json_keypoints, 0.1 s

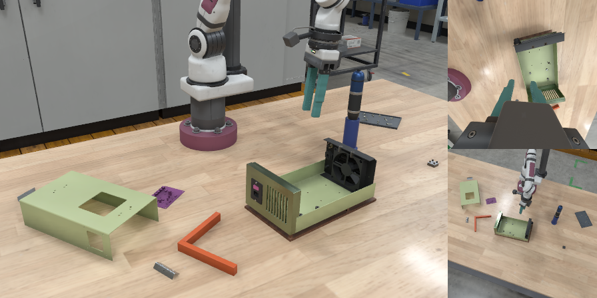R 367 71 206, -1 -11 -99, 97 -23 2, 35. Camera 1120 -579 583, -78 44 -44, 49 87 0
{"arm": {"points": [367.5, 84.7, 325.5, 339.9, 77.1, 205.7, 393.3, 64.8, 206.8]}}

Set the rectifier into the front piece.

{"arm": {"points": [374.0, 117.3, 315.4, 349.0, 104.6, 195.5, 403.8, 101.7, 197.0]}}
